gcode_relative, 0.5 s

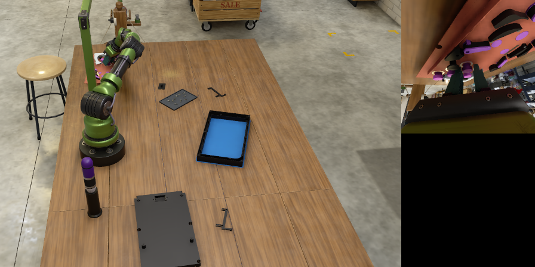R 12 656 794, -42 42 -81, -70 -71 0, 27. Camera 143 -1389 1902, 13 78 -61, 99 -14 3

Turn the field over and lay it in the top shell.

G91 G1 X-0.6 Y0.2 Z-1.3 A0.0 B0.0 C0.0 S0.0
